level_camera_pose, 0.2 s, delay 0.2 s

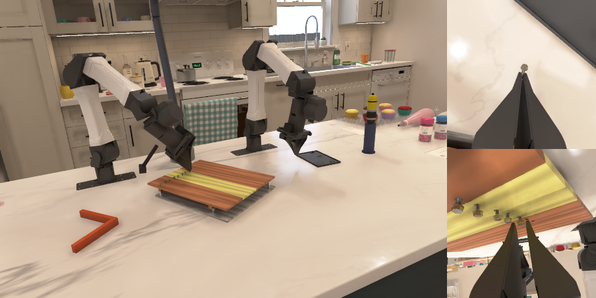R -141 356 946, 62 73 31, -44 0 90, 11. L 242 367 1067, -20 98 1, 67 14 -73, 2. Camera 412, -2 30 95, 100 7 0
R465589486562573531456500590011 L560592517480598501567514427002

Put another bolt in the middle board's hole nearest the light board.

L545588515467594507586532461000
